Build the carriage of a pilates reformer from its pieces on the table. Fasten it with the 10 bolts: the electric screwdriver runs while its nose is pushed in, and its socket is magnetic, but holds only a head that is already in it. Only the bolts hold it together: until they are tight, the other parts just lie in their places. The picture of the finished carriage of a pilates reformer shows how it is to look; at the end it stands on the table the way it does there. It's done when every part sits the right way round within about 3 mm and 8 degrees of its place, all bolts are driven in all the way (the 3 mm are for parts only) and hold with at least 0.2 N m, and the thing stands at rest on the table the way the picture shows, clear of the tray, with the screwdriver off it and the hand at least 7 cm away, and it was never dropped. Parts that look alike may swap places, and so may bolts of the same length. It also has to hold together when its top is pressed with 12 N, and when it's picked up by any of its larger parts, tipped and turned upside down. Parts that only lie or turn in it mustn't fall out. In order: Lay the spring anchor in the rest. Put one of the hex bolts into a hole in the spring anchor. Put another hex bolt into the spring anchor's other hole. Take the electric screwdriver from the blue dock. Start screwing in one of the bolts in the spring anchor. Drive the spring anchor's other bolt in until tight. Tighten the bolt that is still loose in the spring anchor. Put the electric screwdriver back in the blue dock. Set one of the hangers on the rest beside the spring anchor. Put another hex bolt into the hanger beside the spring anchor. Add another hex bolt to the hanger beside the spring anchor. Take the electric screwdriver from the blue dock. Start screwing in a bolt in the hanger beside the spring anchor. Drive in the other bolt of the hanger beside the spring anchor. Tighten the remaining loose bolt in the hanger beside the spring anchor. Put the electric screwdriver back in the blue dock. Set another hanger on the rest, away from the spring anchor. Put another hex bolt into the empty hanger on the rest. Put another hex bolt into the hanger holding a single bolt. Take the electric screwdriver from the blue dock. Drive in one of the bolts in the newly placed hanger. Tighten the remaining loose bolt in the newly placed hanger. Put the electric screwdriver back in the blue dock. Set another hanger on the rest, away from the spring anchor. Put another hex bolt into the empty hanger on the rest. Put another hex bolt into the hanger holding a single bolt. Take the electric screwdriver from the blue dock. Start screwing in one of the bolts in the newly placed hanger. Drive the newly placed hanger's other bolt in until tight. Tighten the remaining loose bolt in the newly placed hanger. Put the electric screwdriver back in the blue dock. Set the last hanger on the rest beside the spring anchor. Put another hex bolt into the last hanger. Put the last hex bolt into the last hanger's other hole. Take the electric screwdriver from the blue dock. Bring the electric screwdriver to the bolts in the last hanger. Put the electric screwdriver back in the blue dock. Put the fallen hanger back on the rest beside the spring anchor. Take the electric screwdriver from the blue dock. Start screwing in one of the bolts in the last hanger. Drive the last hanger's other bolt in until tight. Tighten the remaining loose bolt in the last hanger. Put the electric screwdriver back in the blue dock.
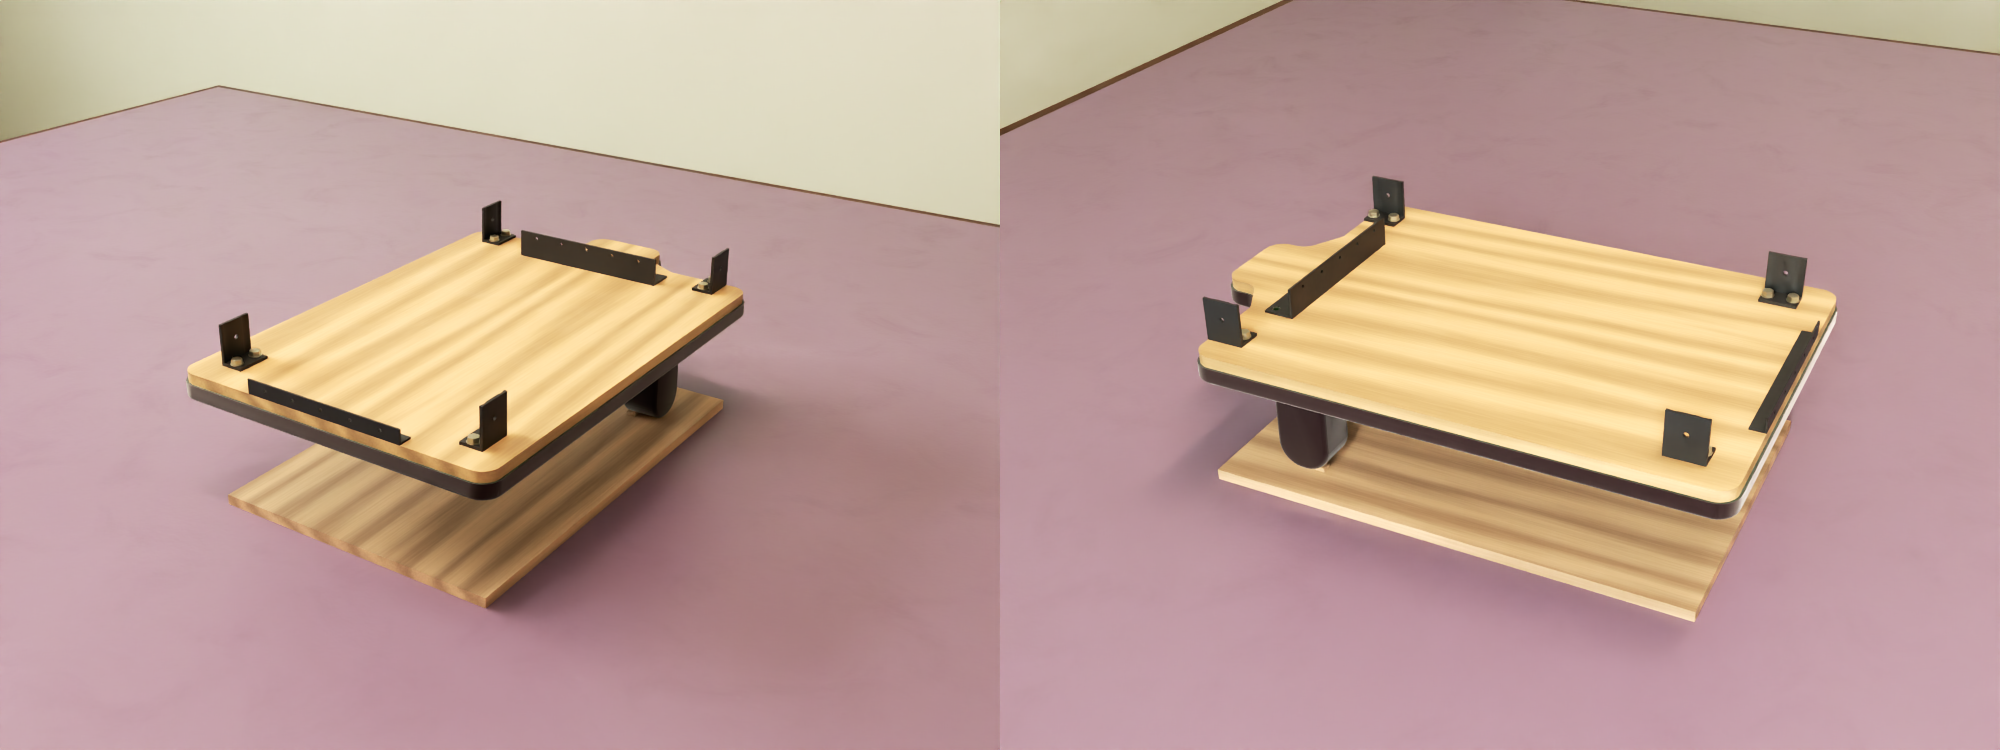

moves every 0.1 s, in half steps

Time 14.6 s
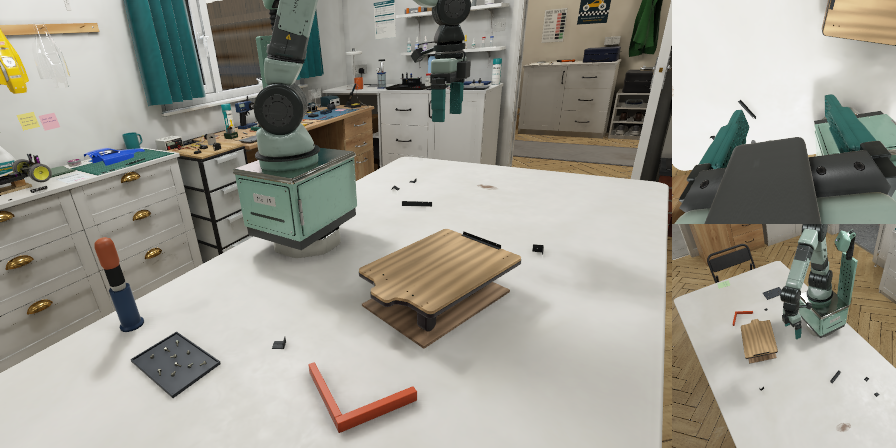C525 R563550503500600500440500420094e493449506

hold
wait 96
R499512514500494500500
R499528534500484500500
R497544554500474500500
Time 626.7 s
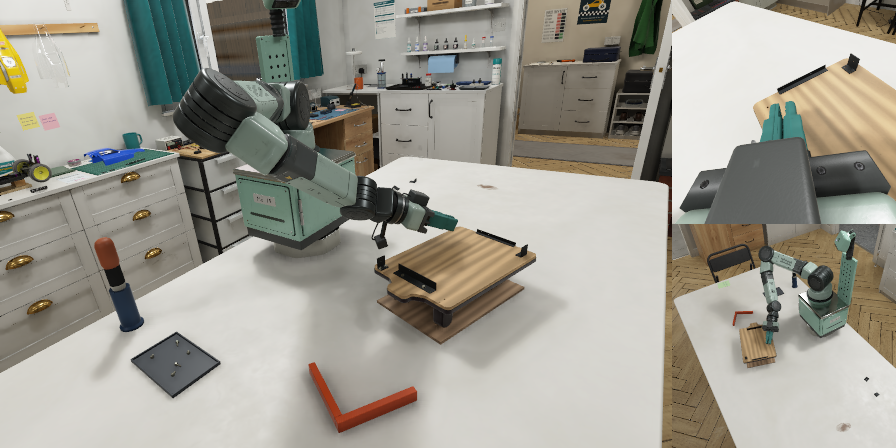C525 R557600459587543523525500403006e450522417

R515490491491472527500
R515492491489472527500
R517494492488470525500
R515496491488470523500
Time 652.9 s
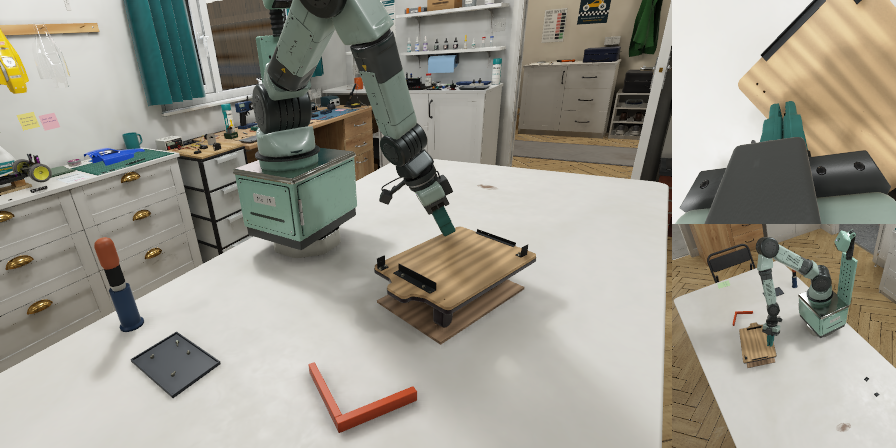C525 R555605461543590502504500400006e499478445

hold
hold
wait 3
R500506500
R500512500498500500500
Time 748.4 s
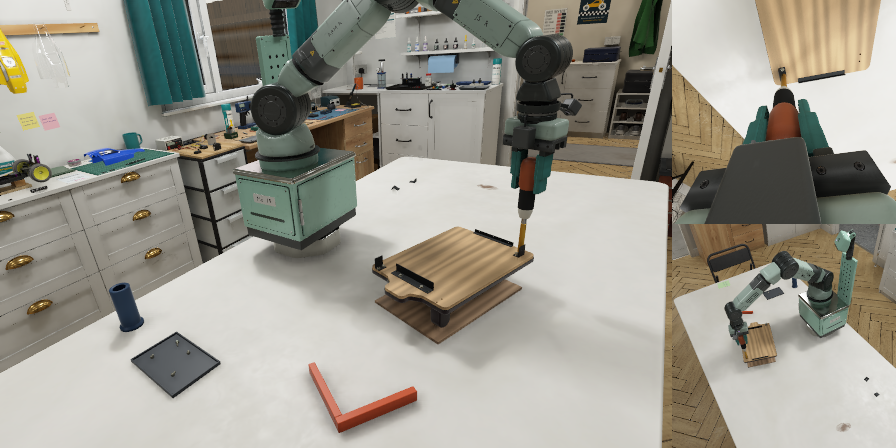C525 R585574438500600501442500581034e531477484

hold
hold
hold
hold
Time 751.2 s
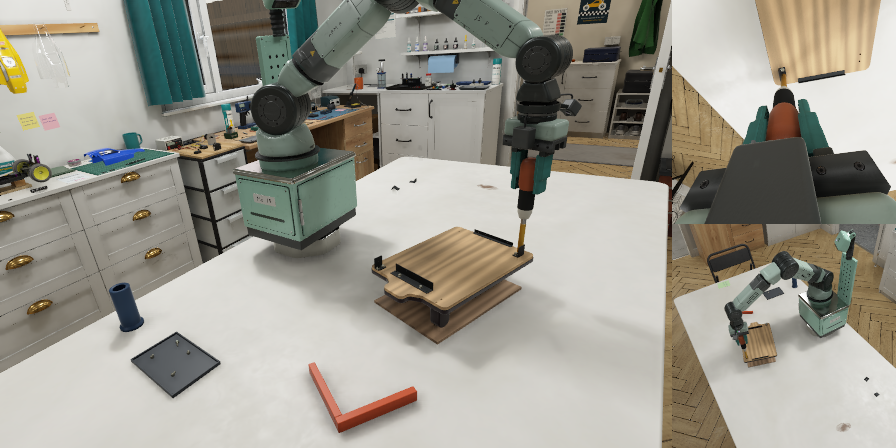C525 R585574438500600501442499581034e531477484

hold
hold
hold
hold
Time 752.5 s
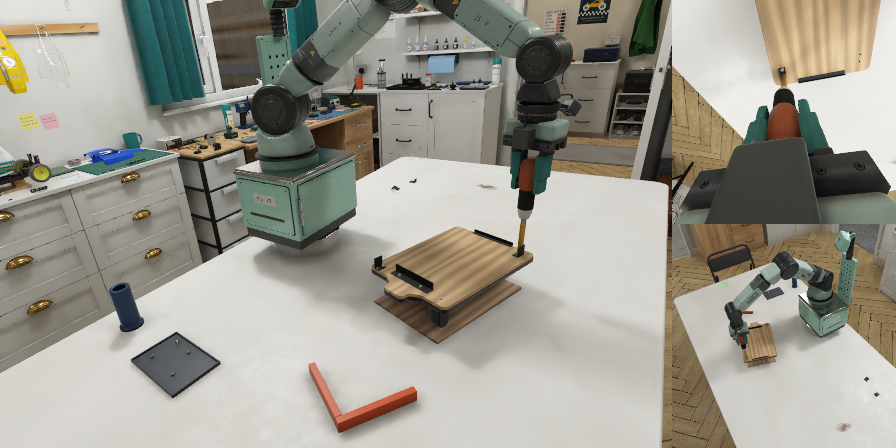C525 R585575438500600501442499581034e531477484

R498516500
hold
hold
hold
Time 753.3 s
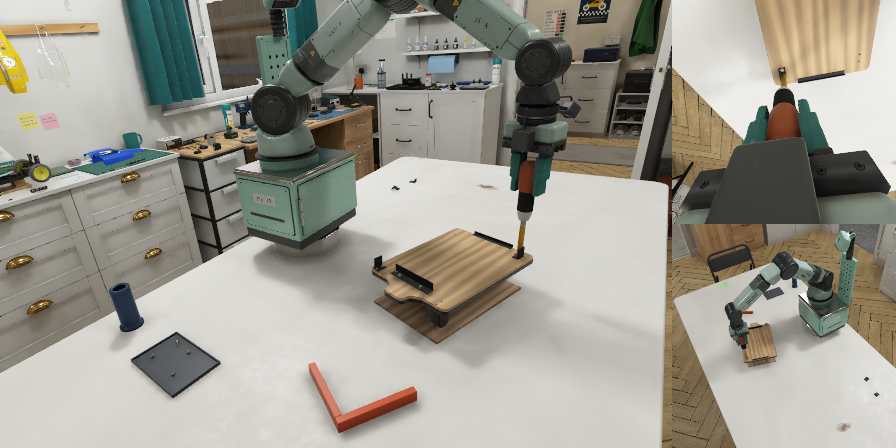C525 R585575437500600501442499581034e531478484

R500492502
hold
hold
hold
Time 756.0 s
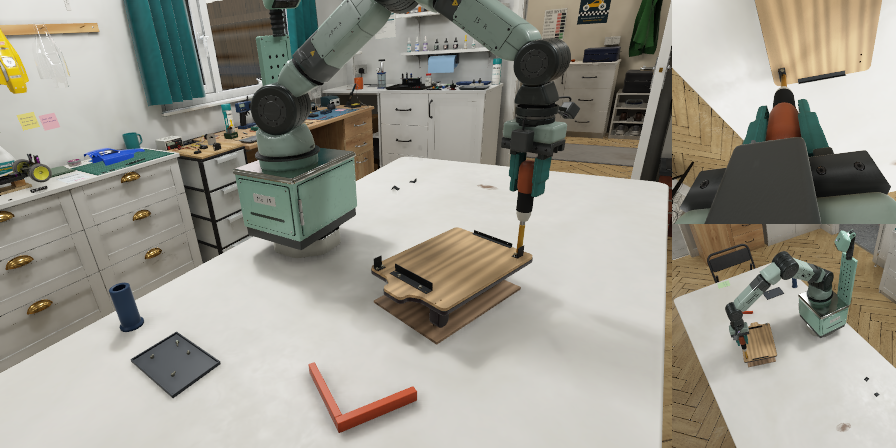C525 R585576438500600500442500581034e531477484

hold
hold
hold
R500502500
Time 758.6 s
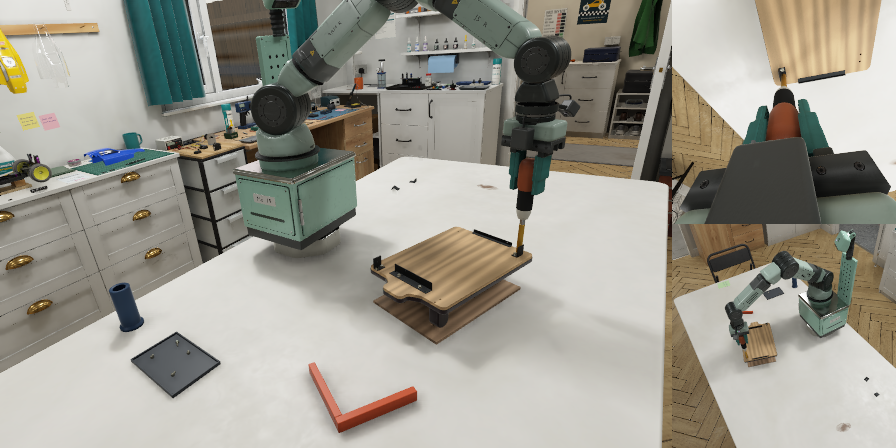C525 R585575438500600500442500581034e531477484

R500508500
R500514500
R498514500
hold
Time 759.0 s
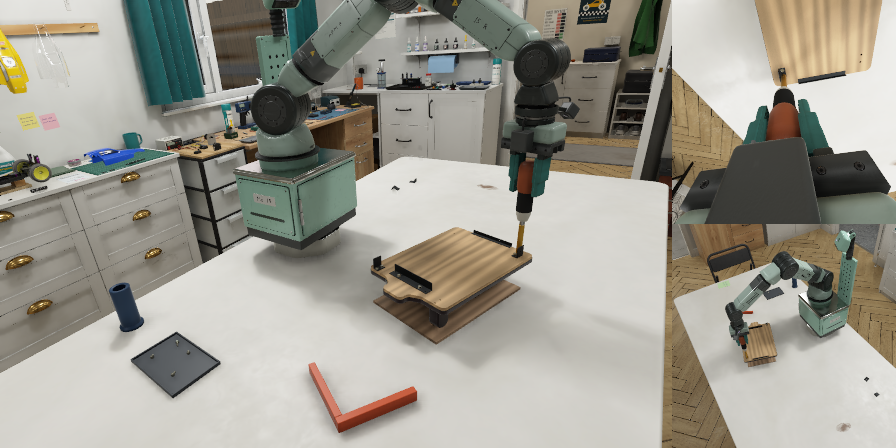C525 R585576438500600501442500581034e531477484

R500500500
R500492500
R500494500
R500496500
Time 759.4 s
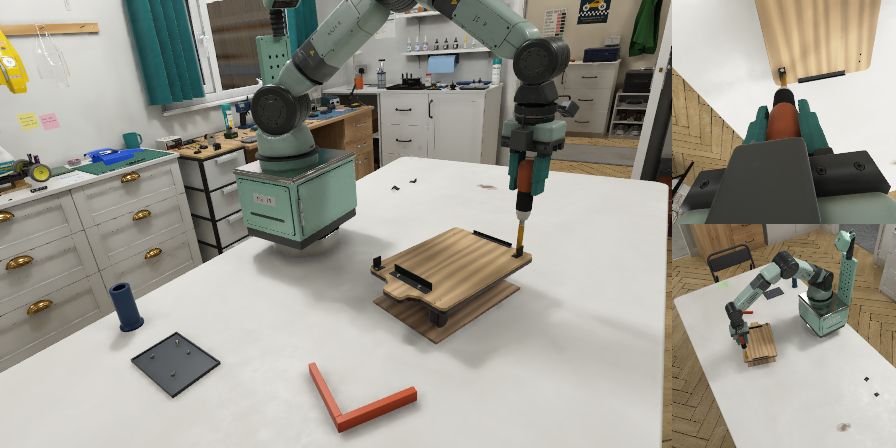C525 R584575438500600500442500581034e530477484

hold
hold
hold
hold
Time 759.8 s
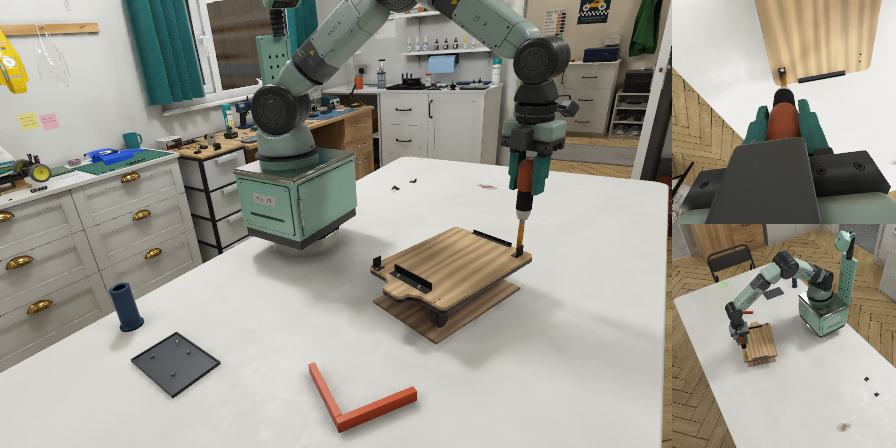C525 R585575438500600500442500581034e530477484

hold
hold
hold
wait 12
R500502500
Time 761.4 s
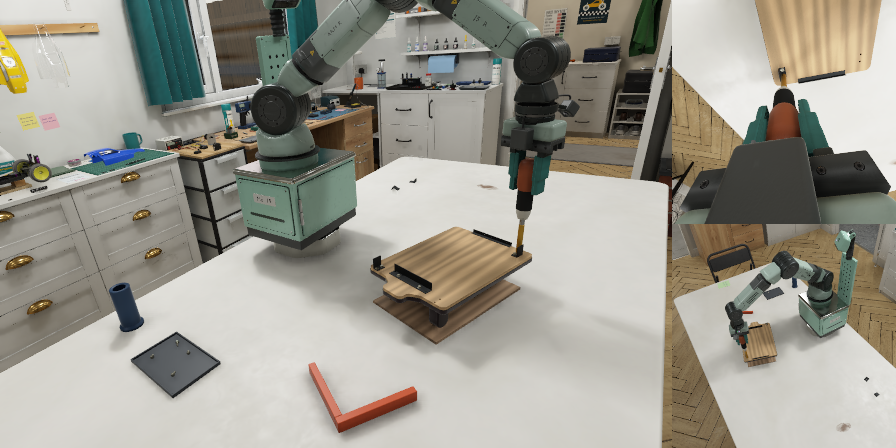C525 R585575438500600500442500581034e530477484

R500510500
R500514500
R500514500
R500506500
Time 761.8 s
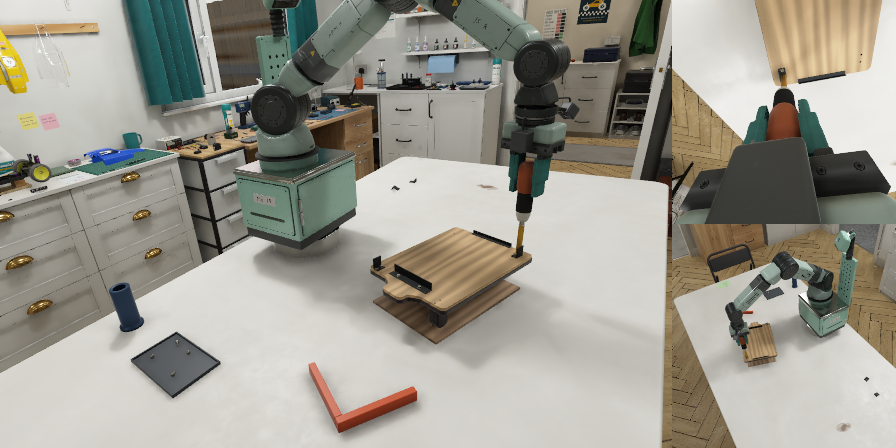C525 R585576438500600501442499581034e531478484

R500496500
R500492500
hold
R500496500
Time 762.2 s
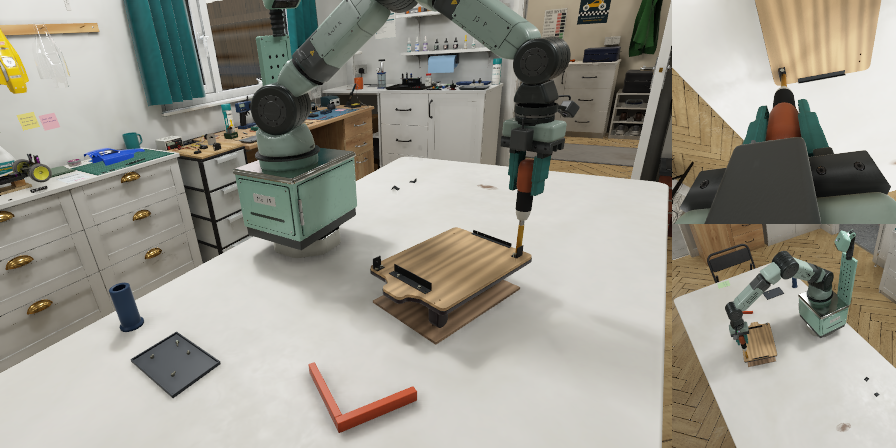C525 R584575438500600501442499581034e530477484

hold
hold
hold
hold
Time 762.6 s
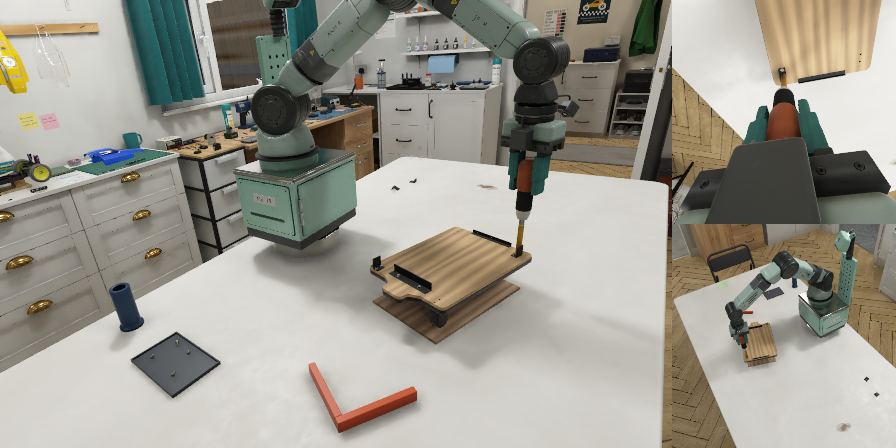C525 R584575438500600501442500581034e530477484

hold
hold
hold
hold
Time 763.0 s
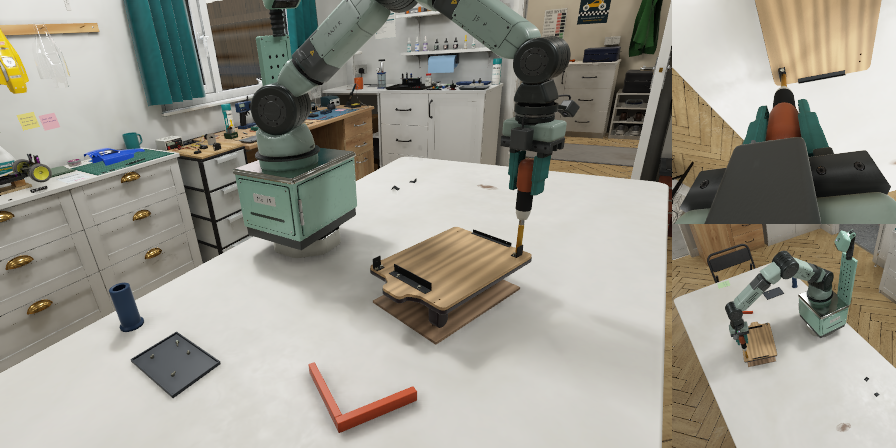C525 R584575438500600501442500581034e530477484

hold
hold
hold
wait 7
R500502500
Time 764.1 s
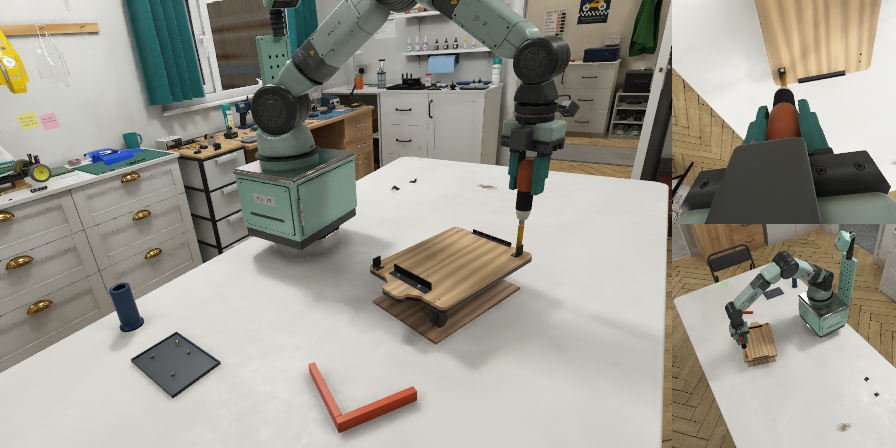C525 R584575438500600501442500581034e530477484

R500510500
R500514500
R500510500
R500502500
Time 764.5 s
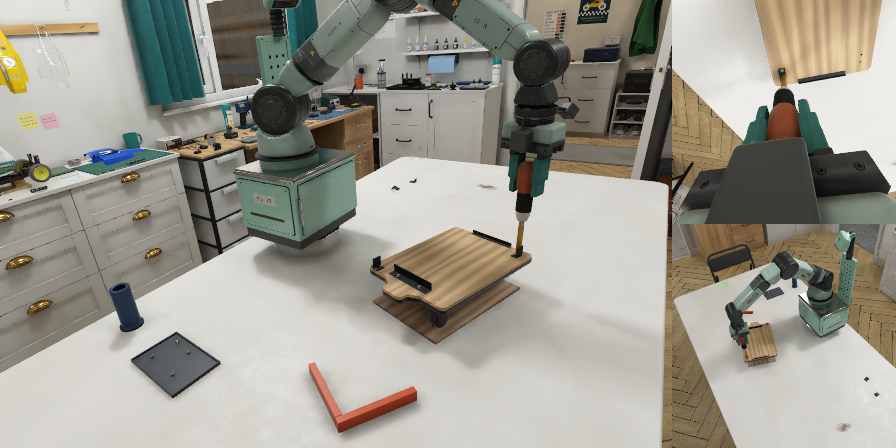C525 R584576438500600501442499581034e531477484

R500496500
R500494500
hold
R500496500
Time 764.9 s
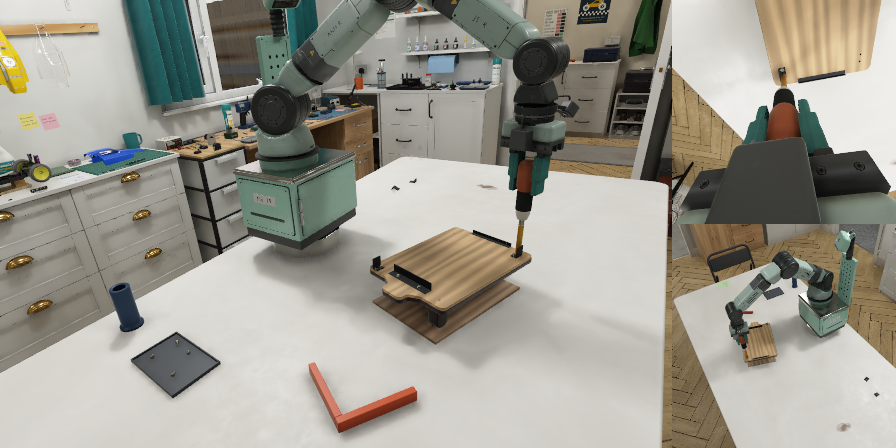C525 R584575438500600501442500581034e530477484

hold
hold
hold
hold
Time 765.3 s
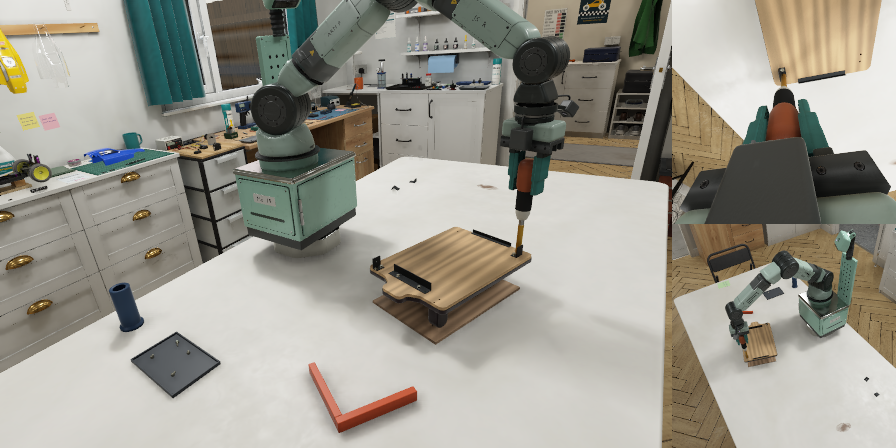C525 R584575438500600501442500581034e530477484

hold
hold
hold
hold
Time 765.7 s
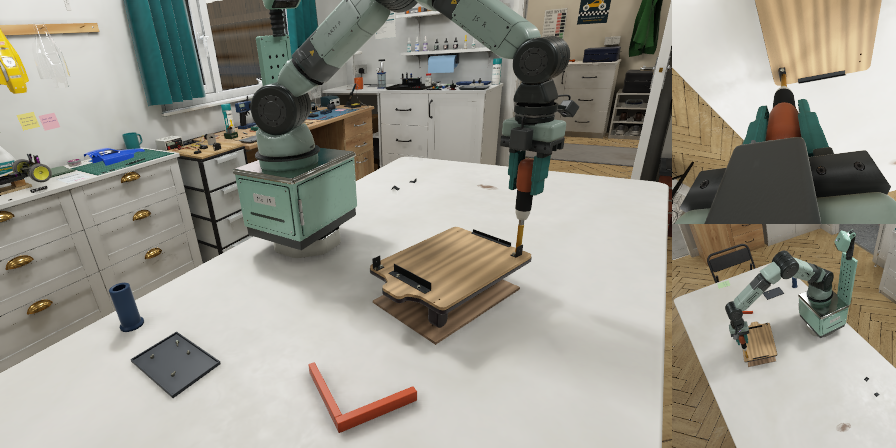C525 R584575438500600501442500581034e530477484

hold
hold
hold
hold
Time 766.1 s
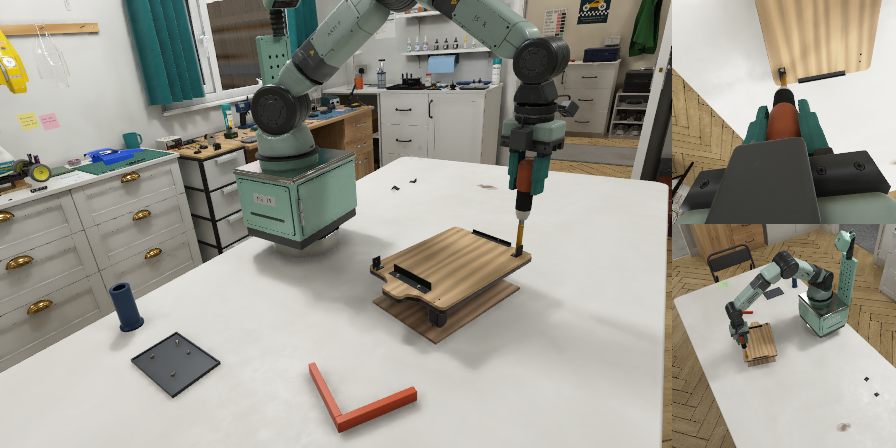C525 R584575438500600501442500581034e530477484

hold
hold
hold
hold
hold
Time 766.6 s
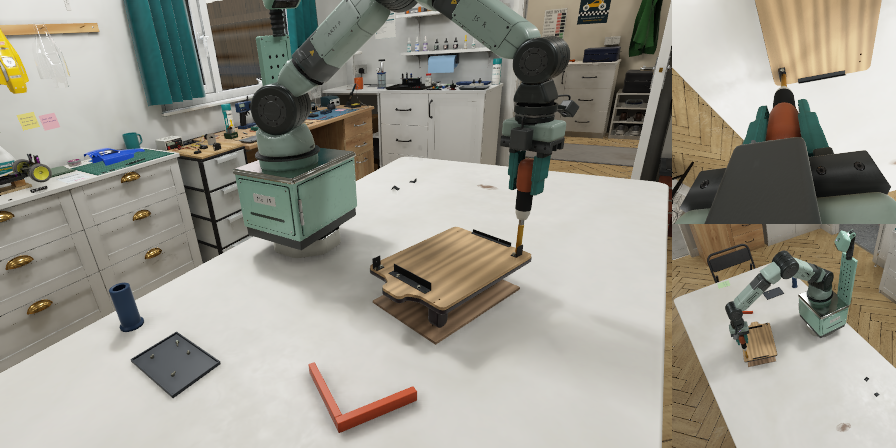C525 R584575438500600501442500581034e530477484

R500502500
R500512500
R500514500
R500508500
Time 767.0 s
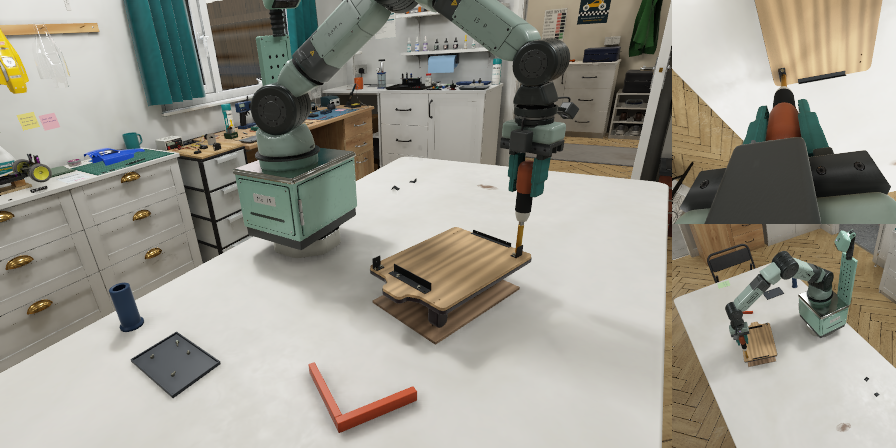C525 R584576438500600501442499581034e531477484

R500500500
R500496500
R500496500
R500496500
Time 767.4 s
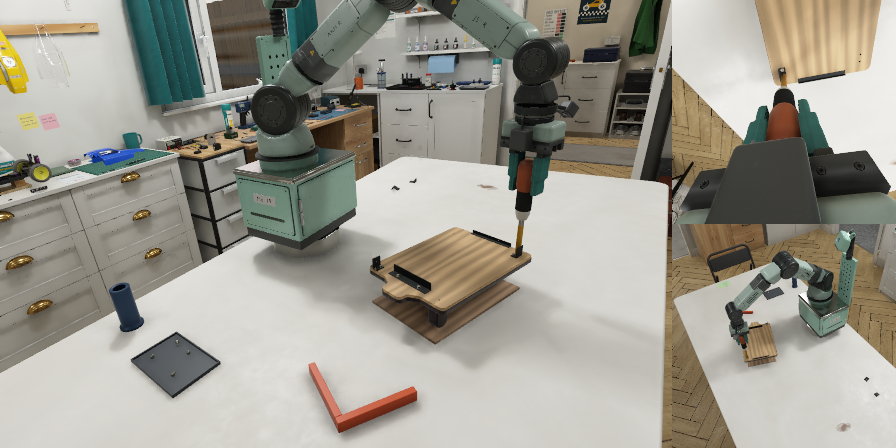C525 R584575438500600501442499581034e530477484

hold
hold
hold
hold
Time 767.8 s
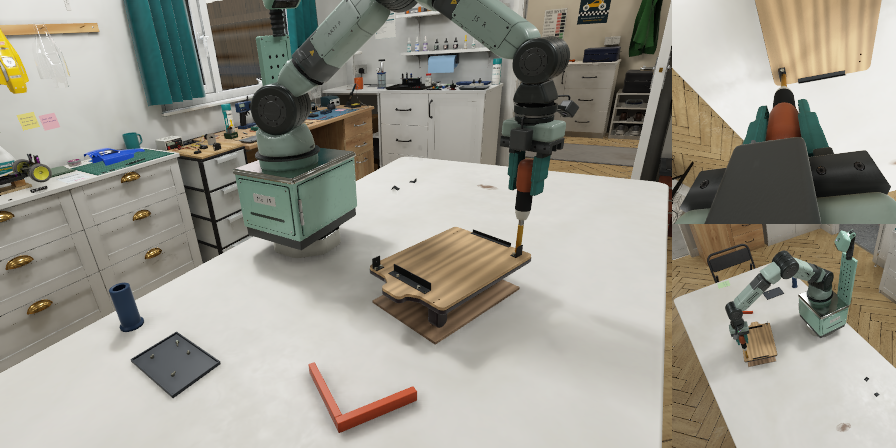C525 R584575438500600501442499581034e530477484

hold
hold
hold
hold
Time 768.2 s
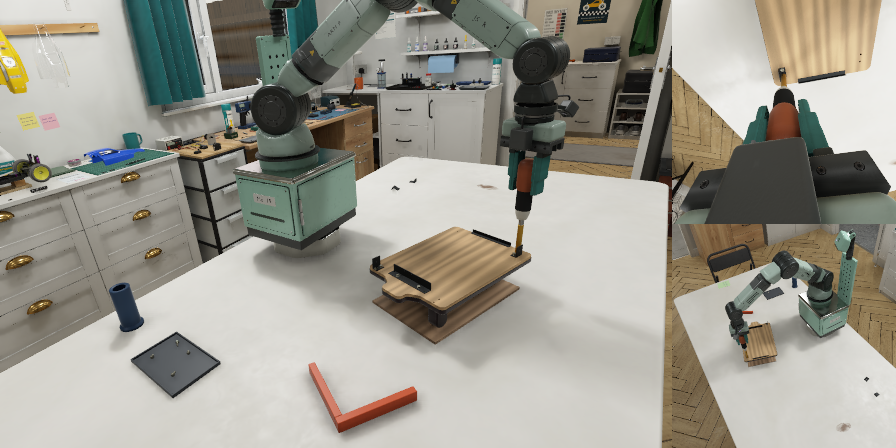C525 R584575438500600501442499581034e530477484

hold
hold
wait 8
R500500500
R500508500
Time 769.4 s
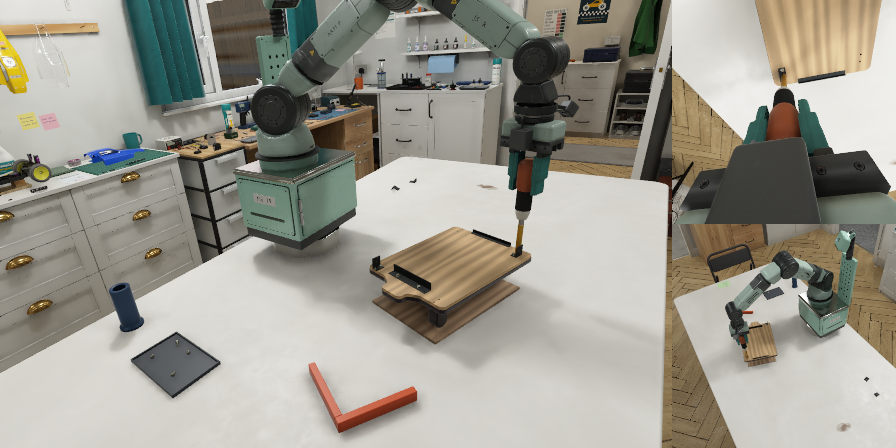C525 R584575438500600501442499581034e530477484

R500514500
hold
R500504500
R500496500
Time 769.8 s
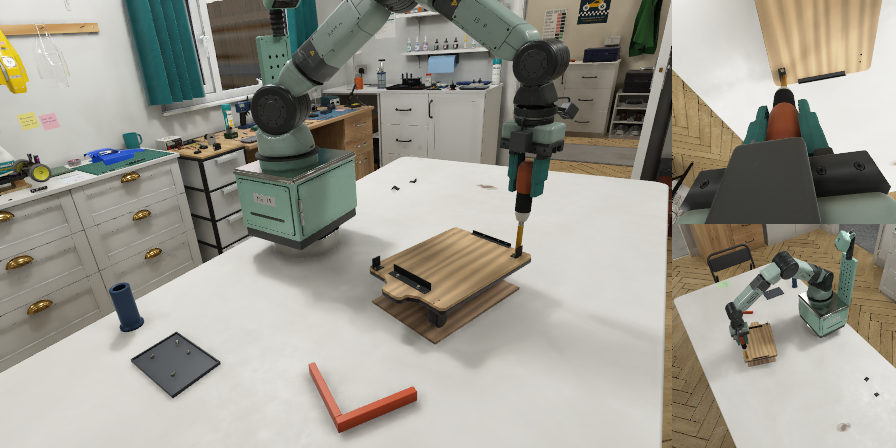C525 R584576438500600501442499581034e531477484

R500494500
R500496500
R500496500
hold
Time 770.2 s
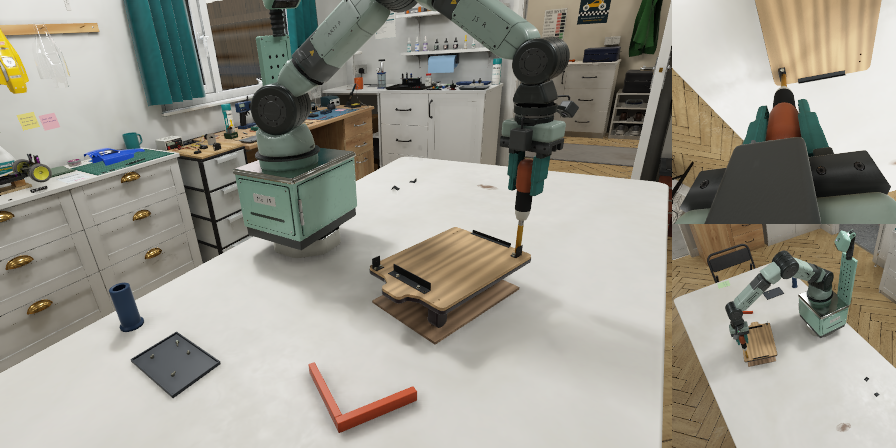C525 R584575438500600501442500581034e530477484

hold
hold
hold
hold
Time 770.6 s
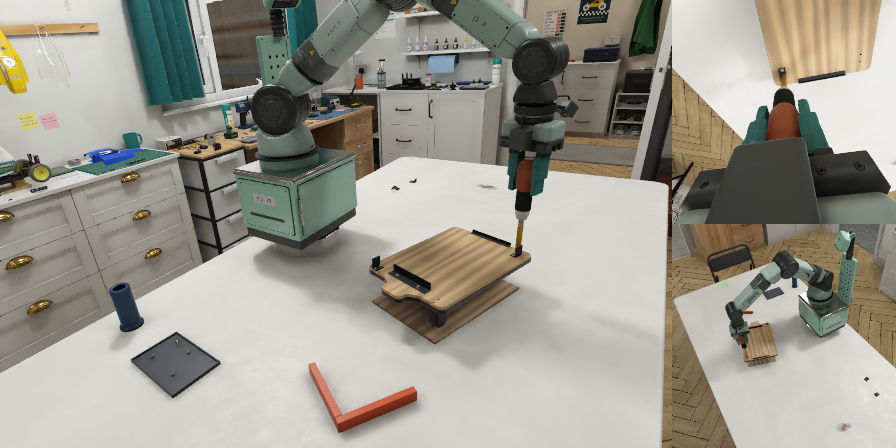C525 R584575438500600501442500581034e530477484

hold
hold
hold
hold
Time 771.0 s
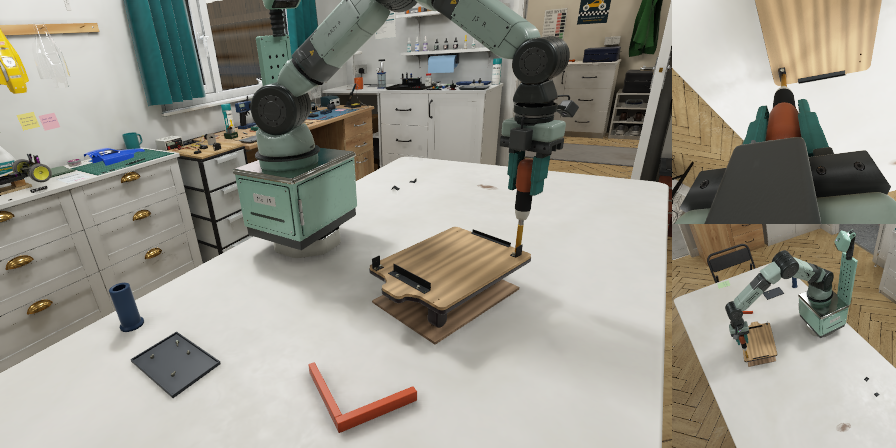C525 R584575438500600501442499581034e530477484

hold
hold
hold
hold
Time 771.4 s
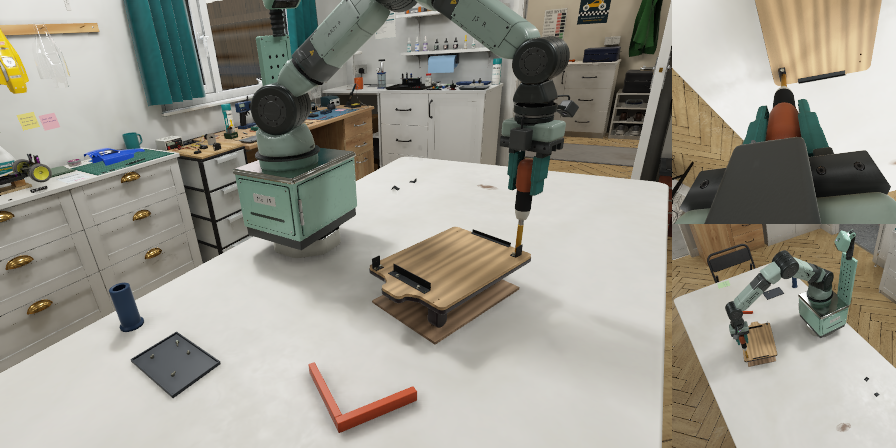C525 R584575438500600501442499581034e530477484

hold
hold
hold
hold
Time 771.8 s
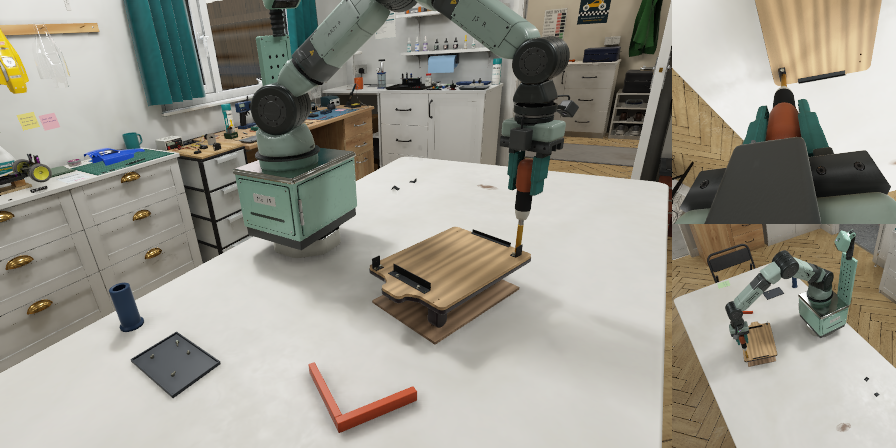C525 R584575438500600501442499581034e530477484

hold
R500504500
R500514500
hold
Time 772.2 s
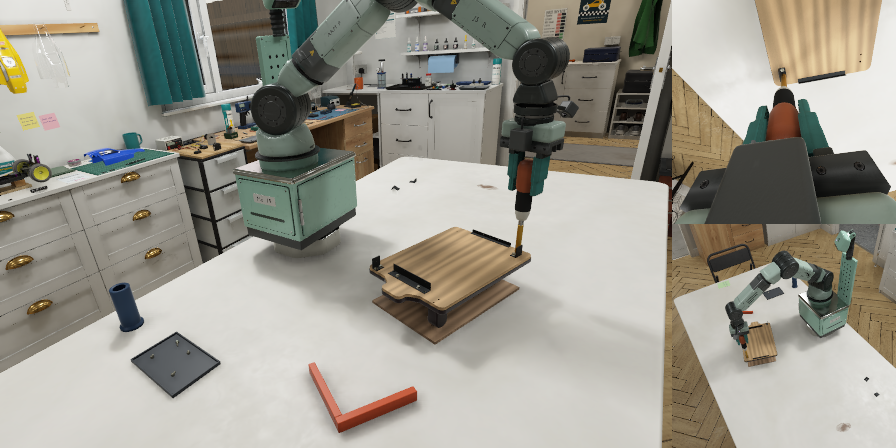C525 R584576438500600501442499581034e531477484

R500506500
R500498500
R500494500
R500494500
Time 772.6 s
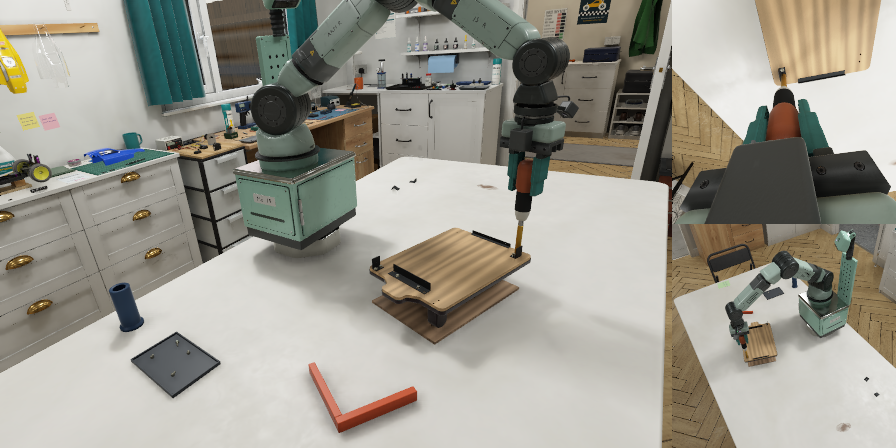C525 R584575438500600501442499581034e530477484

hold
R500496500
hold
hold
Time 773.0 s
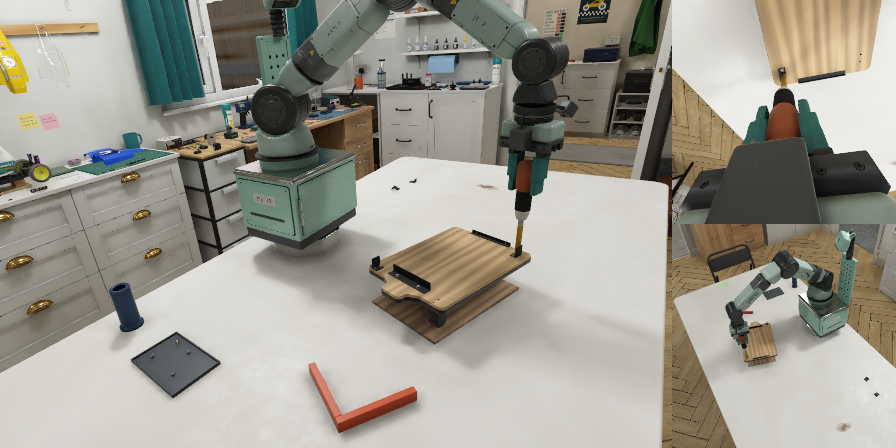C525 R584575438500600501442500581034e530477484

hold
hold
hold
hold
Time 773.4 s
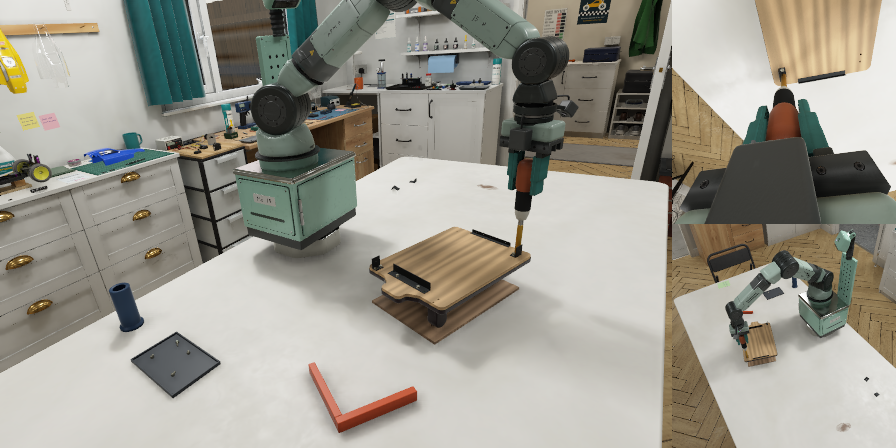C525 R584575438500600501442499581034e530477484

hold
hold
hold
hold
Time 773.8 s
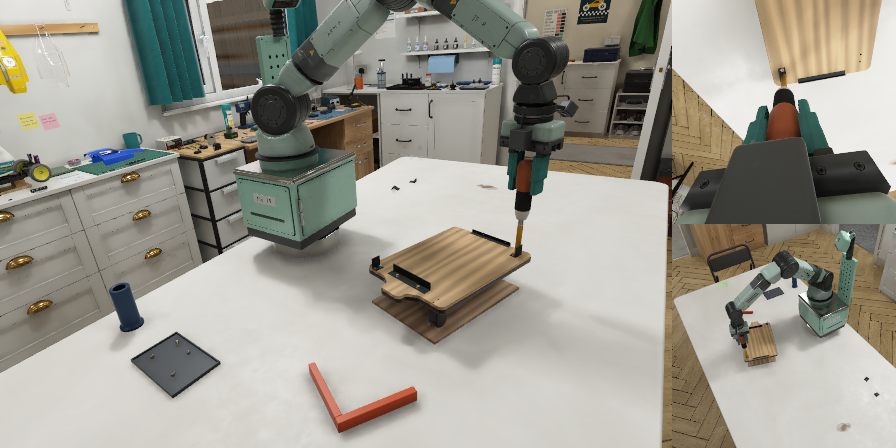C525 R584575438500600501442499581034e530477484

hold
hold
hold
hold
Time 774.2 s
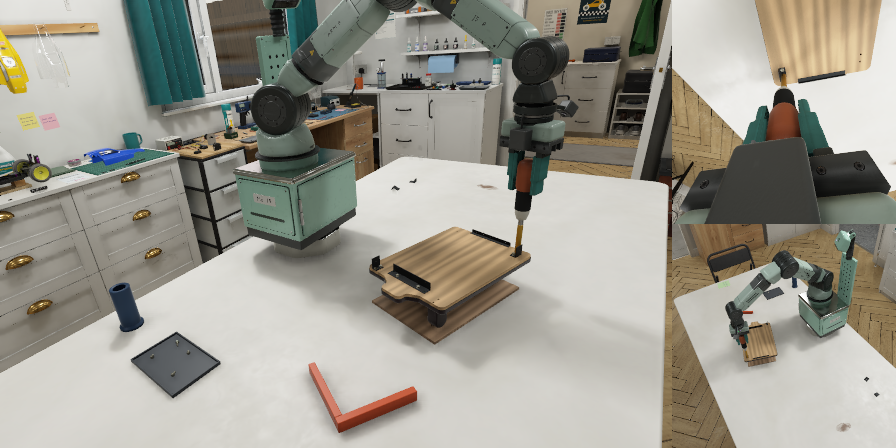C525 R584575438500600501442499581034e530477484

hold
hold
hold
R500502500
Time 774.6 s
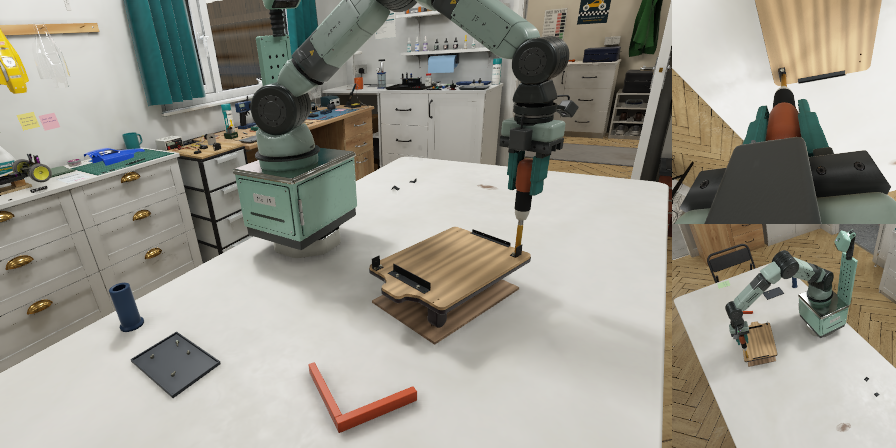C525 R584575438500600501442499581034e530477484

R500510500
R500514500
hold
R500502500
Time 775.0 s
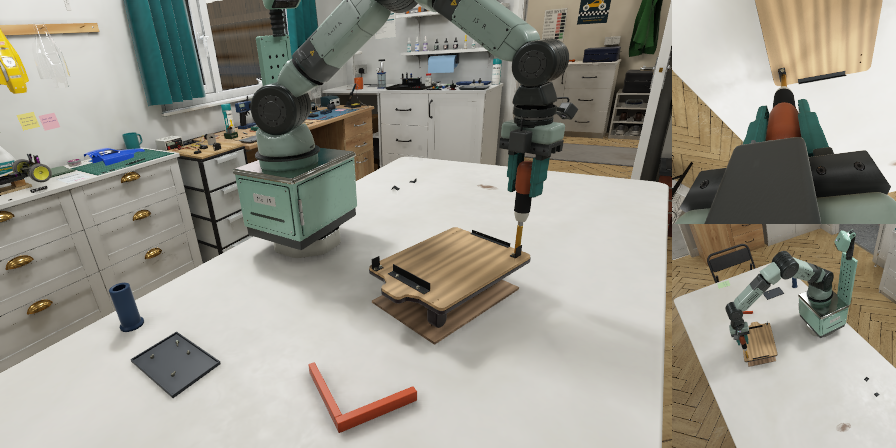C525 R584576438500600501442499581034e531477484

R500496500
R500492500
hold
hold
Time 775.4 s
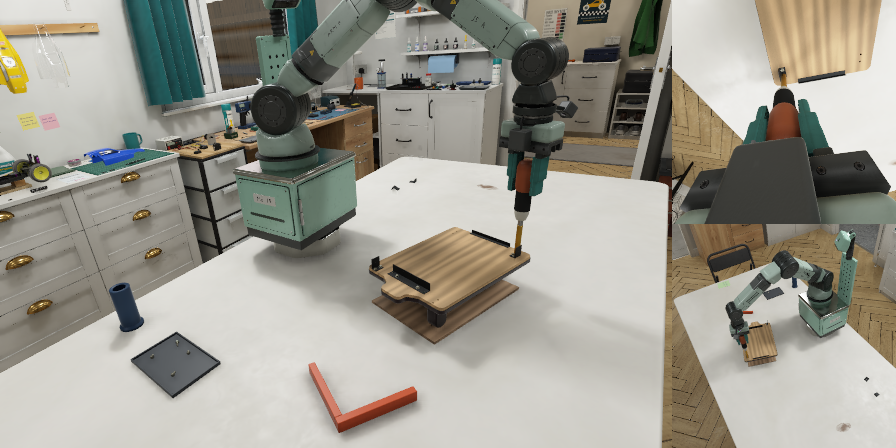C525 R584575438500600501442499581034e530477484

hold
hold
hold
hold
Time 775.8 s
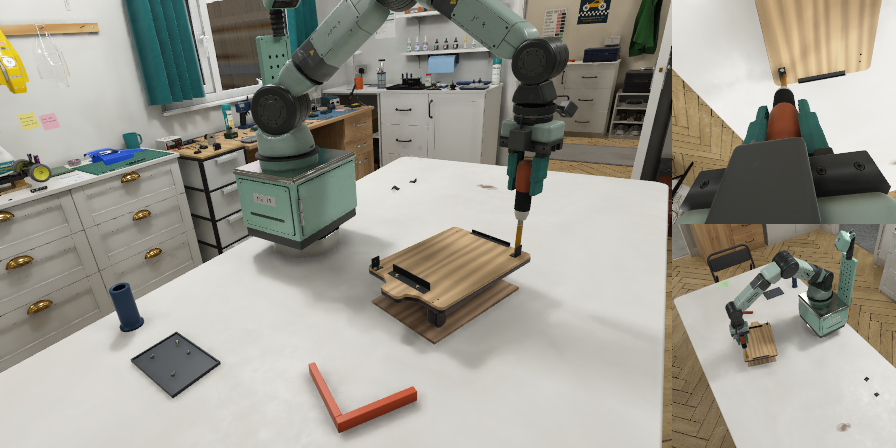C525 R584575438500600501442499581034e530477484

hold
hold
hold
hold
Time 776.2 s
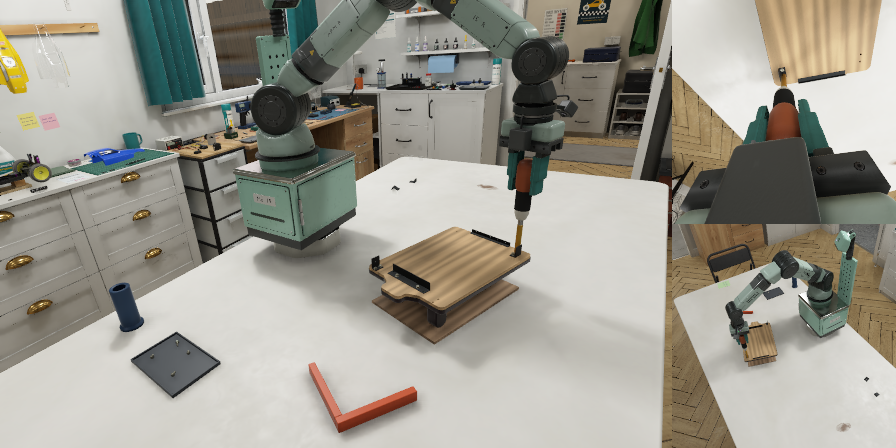C525 R584575438500600501442499581034e530477484

hold
hold
hold
hold
